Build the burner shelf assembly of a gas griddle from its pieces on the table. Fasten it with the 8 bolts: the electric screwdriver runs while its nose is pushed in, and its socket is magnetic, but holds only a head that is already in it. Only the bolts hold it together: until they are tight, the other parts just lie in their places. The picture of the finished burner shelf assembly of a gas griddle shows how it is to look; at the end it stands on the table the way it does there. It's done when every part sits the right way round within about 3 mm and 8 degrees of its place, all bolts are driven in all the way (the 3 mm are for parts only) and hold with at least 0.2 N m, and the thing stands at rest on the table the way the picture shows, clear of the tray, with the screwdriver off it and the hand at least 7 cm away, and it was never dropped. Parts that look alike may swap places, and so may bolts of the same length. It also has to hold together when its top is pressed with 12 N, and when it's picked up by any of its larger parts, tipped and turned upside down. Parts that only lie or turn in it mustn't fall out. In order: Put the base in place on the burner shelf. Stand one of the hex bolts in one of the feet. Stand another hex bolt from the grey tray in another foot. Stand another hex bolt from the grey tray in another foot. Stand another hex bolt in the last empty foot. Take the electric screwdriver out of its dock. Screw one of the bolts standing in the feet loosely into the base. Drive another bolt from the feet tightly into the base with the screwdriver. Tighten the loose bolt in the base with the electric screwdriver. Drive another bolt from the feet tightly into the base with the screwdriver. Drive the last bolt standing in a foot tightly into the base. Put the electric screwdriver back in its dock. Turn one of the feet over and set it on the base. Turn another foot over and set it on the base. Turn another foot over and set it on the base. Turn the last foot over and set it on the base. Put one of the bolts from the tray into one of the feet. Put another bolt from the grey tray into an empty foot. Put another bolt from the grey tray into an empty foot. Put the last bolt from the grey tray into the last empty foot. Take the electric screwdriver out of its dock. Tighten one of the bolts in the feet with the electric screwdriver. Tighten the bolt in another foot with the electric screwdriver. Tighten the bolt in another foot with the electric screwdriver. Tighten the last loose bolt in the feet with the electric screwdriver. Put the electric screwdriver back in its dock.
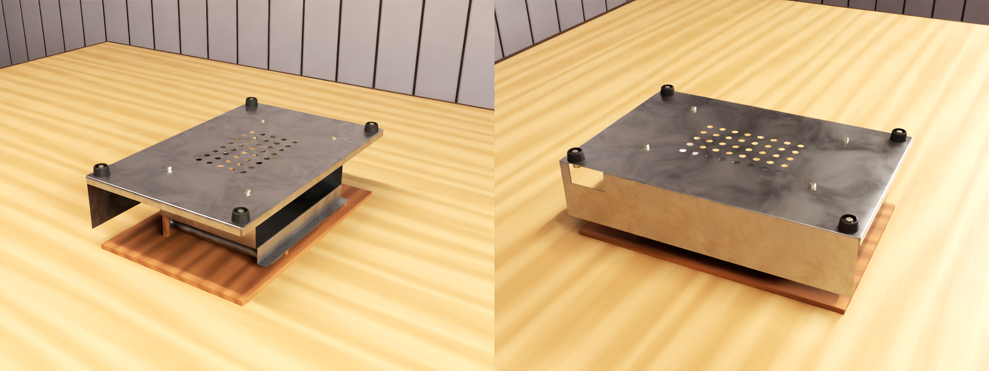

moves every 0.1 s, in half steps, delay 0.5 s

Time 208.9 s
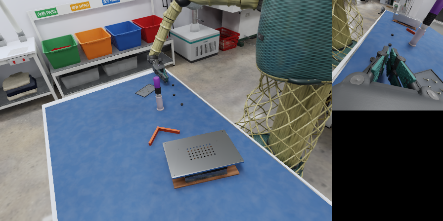C538 R481691592542533416410502456006e520570638

R504508500
hold
hold
hold
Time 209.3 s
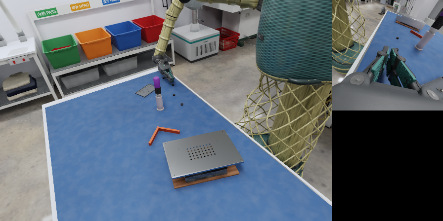C538 R491692590542533416410502456006e522566642

hold
R500500498
hold
R500502498
R500506498
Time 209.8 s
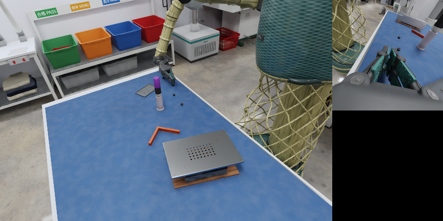C538 R492693590543533416411502455006e522567642

hold
R502502500
R502502500
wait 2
R500502498
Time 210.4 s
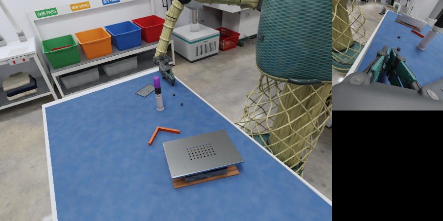C538 R492694590543533416411502455006e522568641

hold
hold
R502500498
R504500498
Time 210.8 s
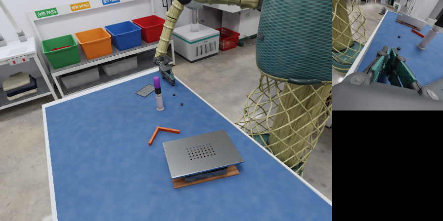C538 R492694590543533416411502455006e522568642

R502502498
R498500496
R500500498
R504500500
R502500500
R498500500
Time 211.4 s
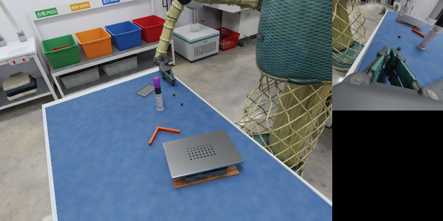C538 R492695590543533416411502455006e522568641

R498502500
R502502500
hold
R500502500
